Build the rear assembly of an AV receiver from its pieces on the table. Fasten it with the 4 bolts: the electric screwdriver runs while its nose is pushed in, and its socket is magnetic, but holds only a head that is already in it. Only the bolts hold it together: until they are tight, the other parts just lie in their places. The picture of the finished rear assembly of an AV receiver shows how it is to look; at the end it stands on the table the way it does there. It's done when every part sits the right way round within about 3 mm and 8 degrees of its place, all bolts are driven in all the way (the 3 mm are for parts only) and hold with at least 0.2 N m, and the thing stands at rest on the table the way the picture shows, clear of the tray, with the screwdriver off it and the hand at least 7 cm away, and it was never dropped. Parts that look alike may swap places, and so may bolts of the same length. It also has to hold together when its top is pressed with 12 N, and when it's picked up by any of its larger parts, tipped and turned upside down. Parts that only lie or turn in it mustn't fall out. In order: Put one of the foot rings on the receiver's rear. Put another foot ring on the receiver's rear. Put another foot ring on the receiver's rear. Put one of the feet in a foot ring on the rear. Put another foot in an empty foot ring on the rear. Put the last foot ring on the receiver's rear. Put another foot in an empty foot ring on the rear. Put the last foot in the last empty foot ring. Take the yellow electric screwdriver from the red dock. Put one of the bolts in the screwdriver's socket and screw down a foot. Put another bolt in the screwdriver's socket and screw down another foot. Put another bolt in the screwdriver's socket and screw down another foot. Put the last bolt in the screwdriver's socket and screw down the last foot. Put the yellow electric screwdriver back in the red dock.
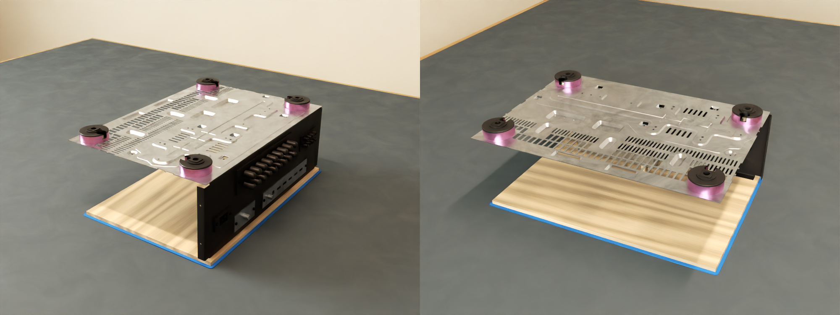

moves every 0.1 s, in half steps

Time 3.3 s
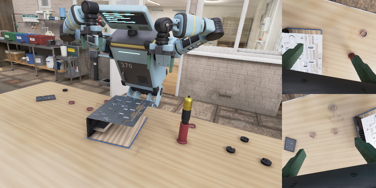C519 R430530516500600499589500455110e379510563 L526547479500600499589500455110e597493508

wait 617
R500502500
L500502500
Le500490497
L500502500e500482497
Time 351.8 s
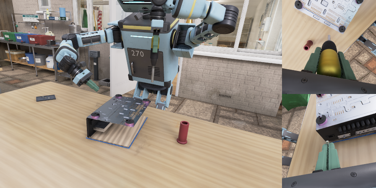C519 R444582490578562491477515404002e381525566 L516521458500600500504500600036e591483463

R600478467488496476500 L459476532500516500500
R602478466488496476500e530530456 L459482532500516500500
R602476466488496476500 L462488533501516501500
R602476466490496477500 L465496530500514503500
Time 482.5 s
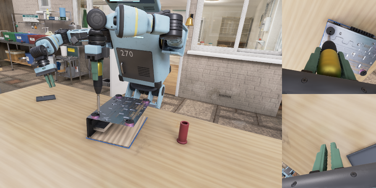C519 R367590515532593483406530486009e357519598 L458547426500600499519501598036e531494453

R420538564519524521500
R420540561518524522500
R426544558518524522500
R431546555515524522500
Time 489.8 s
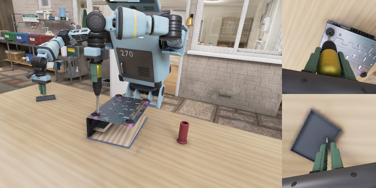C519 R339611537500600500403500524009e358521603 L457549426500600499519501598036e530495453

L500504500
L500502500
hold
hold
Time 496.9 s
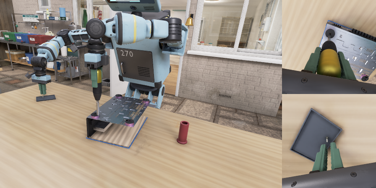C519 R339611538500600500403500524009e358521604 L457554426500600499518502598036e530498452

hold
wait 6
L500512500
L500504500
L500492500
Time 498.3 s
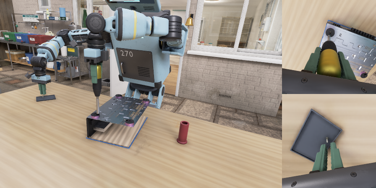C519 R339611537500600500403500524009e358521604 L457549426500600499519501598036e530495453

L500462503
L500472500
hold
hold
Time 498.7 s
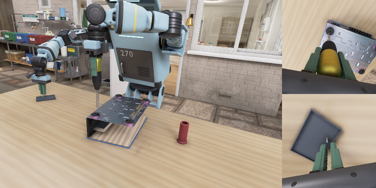C519 R339611537500600500403500524009e358521604 L457543426500600499519501598036e530492453

hold
hold
hold
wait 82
R500500500500500500505
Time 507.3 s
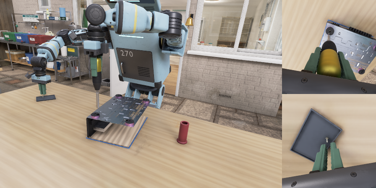C519 R339611538500600500403500524010e358521604 L457543426500600499519501598036e530493453

R500500497
R499502493500500500497
R497504491
R499504490
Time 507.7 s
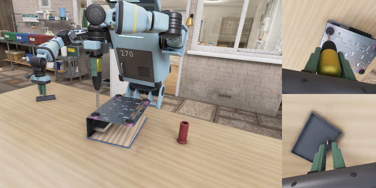C519 R339612536500600500403500524014e358521602 L457543426500600499519501598036e530493453

R499502490
R499502490
R499504490500498500500
R499504490
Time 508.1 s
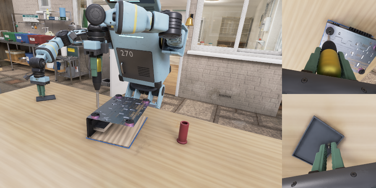C519 R339612534500600500403500523012e358522600 L457543426500600499519501598036e530493453

R496504490
R497504491
R499506493
R499510496
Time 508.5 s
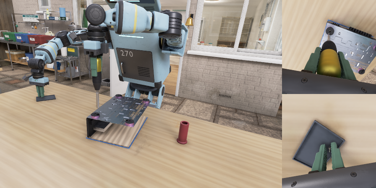C519 R338613532500600500403500523012e358523598 L457543426500600499519501598036e530493453

R500510500
R500508500
R500504500
hold
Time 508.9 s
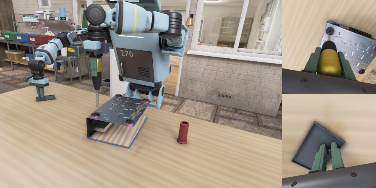C519 R338615532500600500403500523012e358524597 L457543426500600499519501598036e530493453

R500500500500500500488
hold
hold
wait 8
R503500494
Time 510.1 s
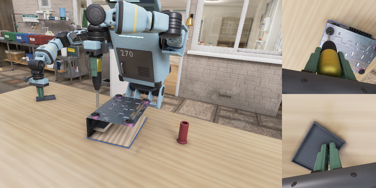C519 R338615532500600500403500523006e358524597 L457543426500600499519501598036e530493453

R508500488
R512500483
R512500483500500500514
R507500490499498501506
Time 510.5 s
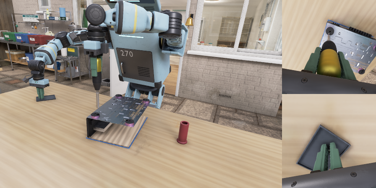C519 R340615529500600500403500523014e358524595 L457543426500600499519501598036e530493453

hold
R500500500500500500500
hold
hold
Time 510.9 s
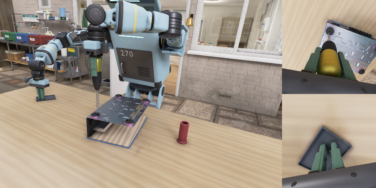C519 R340615528500600500403500523012e358524595 L457543426500600499519501598036e530493453

hold
hold
hold
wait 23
R501490501
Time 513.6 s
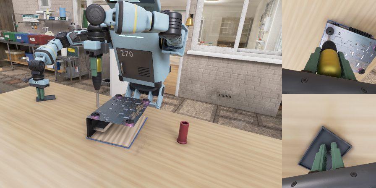C519 R340615528500600500403500523012e358524595 L457543426500600499519501598036e530493453

R501476504
R502468514
R506472530
R507490531
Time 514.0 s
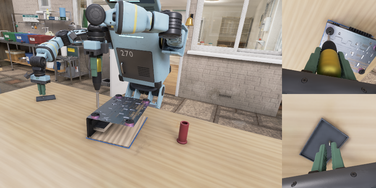C519 R341609532499600500403500523012e358522600 L457543426500600499519501598036e530493453

R503508521
R501512510
R501506504
R501502501
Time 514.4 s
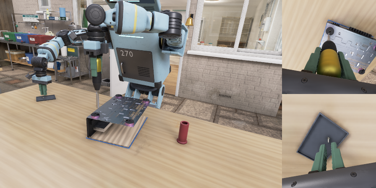C519 R342611534500600500403500523012e358521602 L457543426500600499519501598036e530493453

hold
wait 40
R500500500500500500503
R500500500500504500500
R499502499500510500500
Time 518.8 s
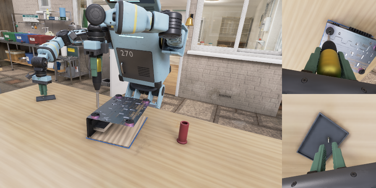C519 R342611534500600500403500524015e358522602 L457543426500600499519501598036e530493453

R499506499500516500495
R501508499500520500500
R501506499500520500500
R500504500500518500500
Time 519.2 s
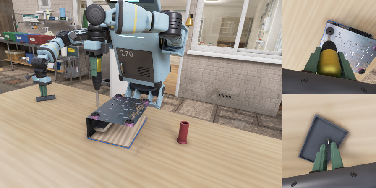C519 R342613534500600500407500536010e358522601 L457543426500600499519501598036e530493453

R500506500500512500500
R499508499500508500500
R499508499
R500510500
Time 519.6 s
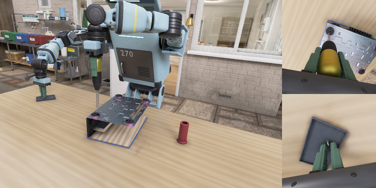C519 R341614534500600500410500543010e358523600 L457543426500600499519501598036e530493453

R501510501
R501508501
hold
hold
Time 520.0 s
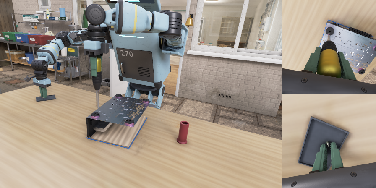C519 R342616534500600500410500543010e358524600 L457543426500600499519501598036e530493453

R500500500500500500490
hold
hold
hold
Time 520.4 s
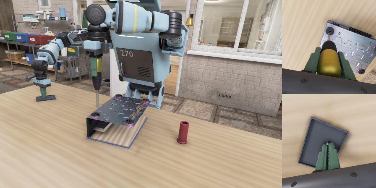C519 R342616534500600500410500543002e358524600 L457543426500600499519501598036e530493453

hold
hold
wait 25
R500496500 L500496503
R501482499499498499500 L501494504
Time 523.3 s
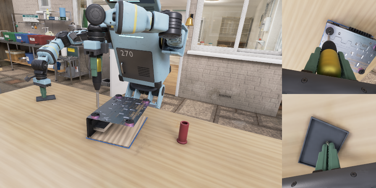C519 R342615534500600500410500543002e358524600 L457543427500600499519501598036e530493453

R507468496497494497500 L501490507
R522460488495488491500 L501488510
R539456477492482486500 L501486510500502500500
R552456468491478481500 L501482510
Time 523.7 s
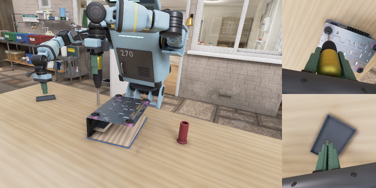C519 R348606530508600495406509533002e358521602 L457541428500600499519501598036e530492453

R564458460487474480500 L501480513500504500500
R572462455485472478500e498492489 L502480514
R575462452484474480500 L504478516500502500500
R577464450482474481500 L504474516500502500500
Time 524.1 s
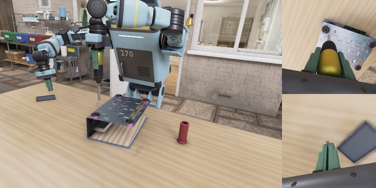C519 R363597520524596487404525511002e357520600 L458536432500600499521501598036e532489454

R577466453482474481500 L502472517500504500500
R575468452481474482500 L502470517500504500500
R578470452478474482500 L504468519501504499500
R580470451478476482500 L502464520501504499500
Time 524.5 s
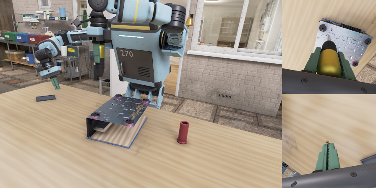C519 R378591510538591480407536490002e357521596 L459531435500600499524501597036e533486454

R580470451478476482500e500506470 L502462520500504500500
R578472452477476484500 L502464520500504500500
R575470452474478483500 L503464521500506500500
R577470453472478485500 L502464523
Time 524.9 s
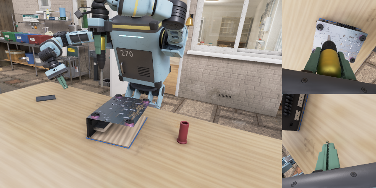C519 R397584498554579472417544464002e357524589 L459523440500600499528501596036e533482455

R577470453472478485500 L503464521500504500500
R577472453472480485500 L505466523501504501500
R578472452471482486500e507518461 L503466524500506500500
R578472452471482486500 L505470526
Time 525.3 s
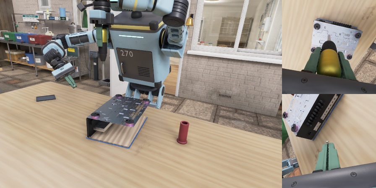C519 R414578487566567466429541443002e358528581 L460516445500600499531501595036e534479457

R575470452469482488500 L503472527500504500500
R574470453469484488500 L503476527501504501500
R577470453469486488500 L503482527500504500500
R577472453466486487500 L503488527500504500500
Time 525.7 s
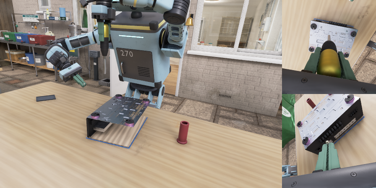C519 R428572478575554461439534428002e362534572 L461512450500600499533501594036e535476457

R575470452466486487500 L505494528e508488503
R577470453466488487500 L505500526500502500500
R577468453465490489500 L505504520500502500500
R574472456466492490500 L502510514500502500500
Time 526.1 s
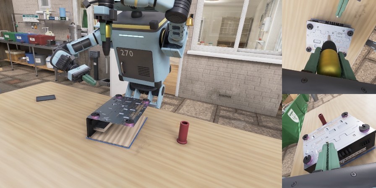C519 R447565466584534457450516415002e368543561 L462512456500600499536501593036e537475458

R567468457469492490500e534534455 L500508511500502500500
R558470465473494492500 L500510508500502500500
R546476473478496494500 L501510504
R535480481485498495500 L501506501
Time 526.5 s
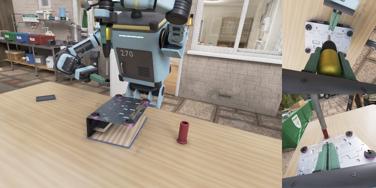C519 R458559459587521456454502411002e375549553 L462515457500600499537501593036e537476457

R523488490492500497500 L501506501
R510492493496500498500
hold
R500500500
hold
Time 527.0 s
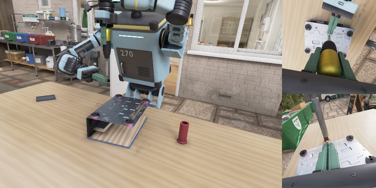C519 R461558458587519455454500411002e378551551 L462516457500600499537501593036e537477457

hold
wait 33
L497502503
L491508505500502500500
L491508505
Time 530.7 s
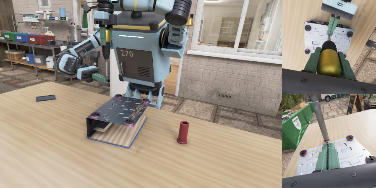C519 R461558458587519455454500411002e377551551 L461517458500600499537501593036e537477457

L494506503
L499504501500494500500
L500504500500488500500
L501502499500498500500
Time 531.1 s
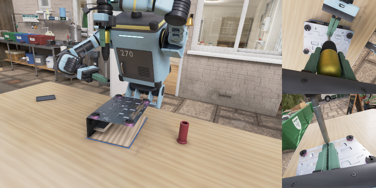C519 R461558458587519455454500411002e377551551 L460518458500600499533501594036e536478457

L503500500500520500500
R500498500 L503500500
L500500500500498500500
L500498500500490500500
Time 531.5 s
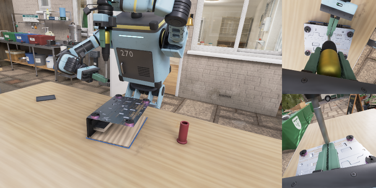C519 R461558458587520455454500411002e377551551 L461519458499600499540501592036e536479456

hold
L499496501
hold
hold
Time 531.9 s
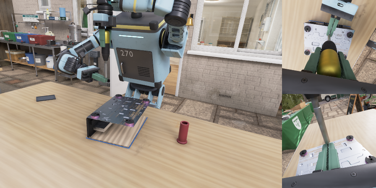C519 R461558458587519455454500411002e377551551 L460518458500600499537501593036e536478456

hold
hold
hold
hold
hold
hold
hold
hold
L501496501
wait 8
R500502500500500500514
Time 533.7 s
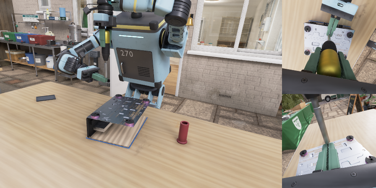C519 R461558458587519455454500411002e377551551 L460518458499600499537501593036e536478456

R500502500500500500508
hold
L500498500
hold
hold
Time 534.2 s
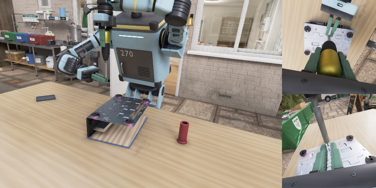C519 R461558458587519455454500411009e378551551 L460518458499600499537501593036e536478456

hold
hold
hold
hold
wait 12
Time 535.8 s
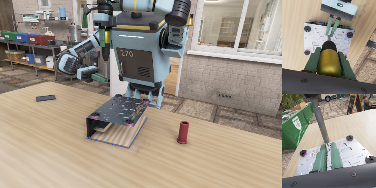C519 R461558458587519455454500411009e378551551 L460518458499600499537501593036e536478456

hold
hold
hold
hold
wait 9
